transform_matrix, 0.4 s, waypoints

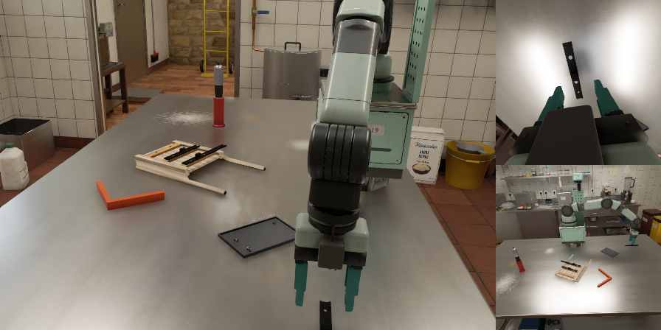R 106 606 55, 0 -1 -100, 100 -3 0, 60. Camera 167 1158 469, 9 -93 -36, -99 -11 3
matrix: 0.032 0.999 -0.002 0.106 0.999 -0.032 -0.010 0.606 -0.010 -0.001 -1.000 0.055; gripper: 0.060

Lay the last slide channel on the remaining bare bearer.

matrix: 0.032 0.999 0.004 0.098 0.999 -0.032 0.000 0.617 0.000 0.004 -1.000 0.018; gripper: 0.024
